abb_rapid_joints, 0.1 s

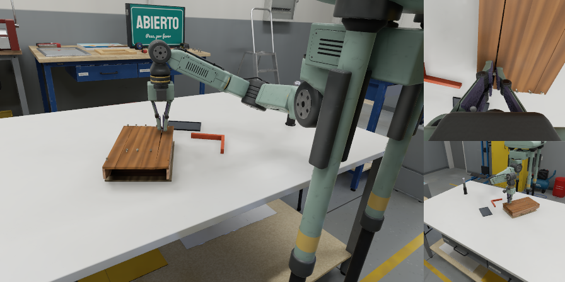R joints 23 76 -68 98 79 -114 -88, 707 192 93, -1 -1 -100, 38 93 -2, 5. Torso joints 619. Base. Camera -174 598 460, 75 -53 -40, -56 -83 5
MoveAbsJ [22.7,75.9,-67.9,98.0,78.6,-114.3,-87.7], vmax, fine, tool0;
g_MoveTo 5.4;
Set_torso [619.2];
Set_base [0.0,0.0,0.0];

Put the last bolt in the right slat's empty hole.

MoveAbsJ [22.5,76.3,-67.4,97.8,78.9,-114.7,-87.6], vmax, fine, tool0;
g_MoveTo 7.0;
Set_base [0.0,0.2,0.0];
